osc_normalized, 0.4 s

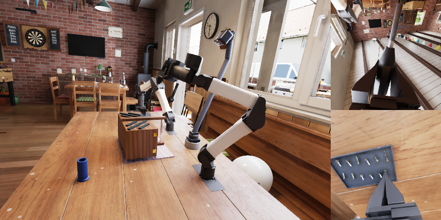R 199 -675 16, 0 0 -100, 6 100 0, 0. L 249 55 439, 36 -92 17, 89 39 24, 34. Camera 474 923 483, -28 -93 -24, -96 27 7

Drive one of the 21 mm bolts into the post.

[0.002, -0.004, -0.001, -0.003, -0.002, 0.001, 1.00, 0.000, 0.000, 0.000, 0.000, 0.000, 0.000, 0.35]
